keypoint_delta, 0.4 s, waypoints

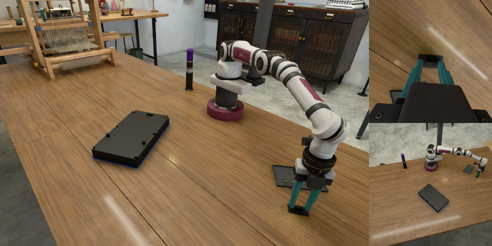R 318 513 432, 0 100 0, -97 0 25, 30. Camera 538, 1 52 86, 100 -1 0

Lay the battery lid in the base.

R499509500500499501500500501
